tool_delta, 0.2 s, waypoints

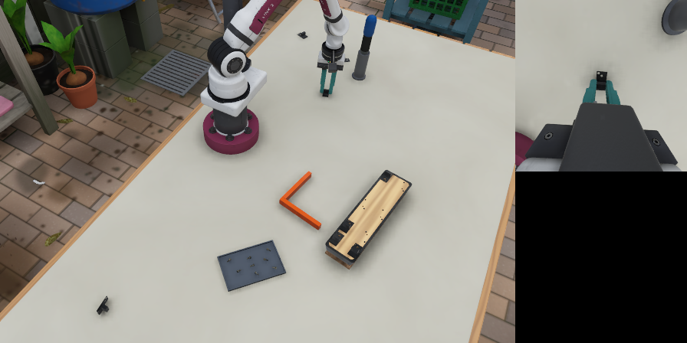R 236 986 1156, 0 100 0, 98 0 -20, 17. Camera 1764, 0 78 63, 100 -1 0

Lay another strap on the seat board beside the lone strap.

R500500500500500500495
